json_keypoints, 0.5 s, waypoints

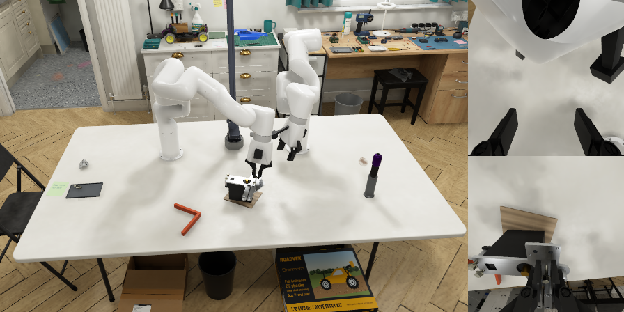R 423 75 897, 22 -14 -97, 32 94 -6, 13. L 366 205 956, 10 -28 -96, -94 -34 0, 80. Camera 1769 -90 1938, -82 4 -58, 6 100 -2
{"right": {"points": [396.4, 92.0, 1012.9, 417.6, 59.4, 898.2, 428.2, 90.8, 896.0]}, "left": {"points": [354.4, 238.4, 1070.5, 319.2, 188.1, 956.0, 412.7, 222.2, 955.5]}}

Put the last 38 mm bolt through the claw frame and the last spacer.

{"right": {"points": [395.8, 90.9, 1008.2, 419.1, 64.6, 893.1, 425.6, 83.7, 891.8]}, "left": {"points": [354.4, 238.5, 1070.5, 319.2, 188.2, 956.0, 412.7, 222.3, 955.5]}}
